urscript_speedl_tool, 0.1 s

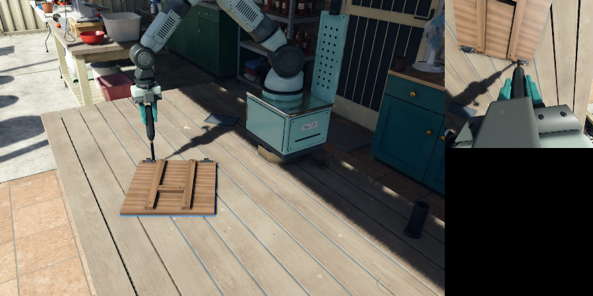R -259 536 1154, 0 100 -1, -91 0 -41, 29. Camera 729, 0 49 87, 100 0 0

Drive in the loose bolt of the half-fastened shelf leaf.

speedl(in_tool([0.000, 0.000, 0.000, 0.00, 0.00, 0.00]), a=5)
rq_move(255)
